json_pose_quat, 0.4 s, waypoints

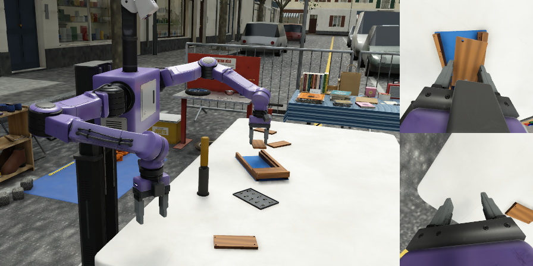R 320 -548 848, 0 0 -100, 68 74 0, 66. L 586 246 857, 1 -3 -100, 98 18 0, 58. Base. Camera 635 -1515 1392, -18 94 -28, 98 19 3
{"right": {"position": [0.320, -0.548, 0.848], "rotation": [0.002, -0.363, -0.932, -0.001], "gripper": 0.066}, "left": {"position": [0.586, 0.246, 0.857], "rotation": [0.015, 0.640, 0.768, -0.010], "gripper": 0.058}, "base": [0.000, 0.000, 0.000]}

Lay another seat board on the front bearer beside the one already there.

{"left": {"position": [0.610, 0.157, 0.859], "rotation": [0.027, 0.906, 0.422, -0.001], "gripper": 0.048}}
